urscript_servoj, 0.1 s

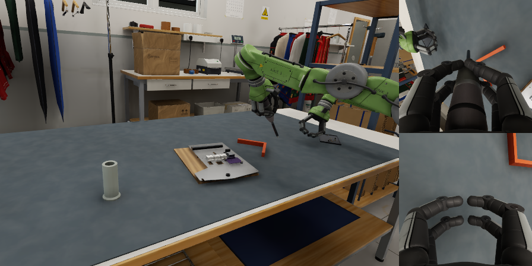R joints -2 2 65 29 71 -116 1, 566 -44 50, 0 54 -84, 73 57 37, 5, tips 19 -11 131, 18 11 131, -18 11 131, -18 -11 131. L joints 23 11 83 10 97 -145 -41, 563 240 188, 7 -61 -79, -1 79 -61, 0, tips 22 5 141, 18 -10 144, -18 -9 143, -18 17 145. Torso joints 637. Base. Camera -129 990 404, 81 -50 -31, -51 -86 6
servoj([-0.0375, 0.0393, 1.1348, 0.5115, 1.2443, -2.0182, 0.0109]) # right
rq_move(244) # right
set_thumb([0.019, -0.011, 0.131]) # right
set_index([0.018, 0.011, 0.131]) # right
set_middle([-0.018, 0.011, 0.131]) # right
set_ring([-0.018, -0.011, 0.131]) # right
servoj([0.3984, 0.2004, 1.4533, 0.1671, 1.6917, -2.5302, -0.7148]) # left
rq_move(255) # left
set_thumb([0.022, 0.005, 0.141]) # left
set_index([0.018, -0.010, 0.144]) # left
set_middle([-0.018, -0.009, 0.143]) # left
set_ring([-0.018, 0.017, 0.145]) # left
set_torso([0.637])
set_base([0.000, 0.000, 0.0000])

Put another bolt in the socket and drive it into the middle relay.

servoj([-0.0124, 0.0799, 1.0943, 0.5417, 1.1792, -2.0951, -0.3354]) # right
rq_move(245) # right
servoj([0.4266, 0.2782, 1.4093, 0.1698, 1.6225, -2.5690, -0.7272]) # left
set_thumb([0.018, -0.003, 0.137]) # left
set_index([0.018, 0.012, 0.131]) # left
set_middle([-0.018, 0.012, 0.131]) # left
set_ring([-0.018, -0.011, 0.131]) # left
set_torso([0.641])
set_base([0.000, 0.000, 0.0002])
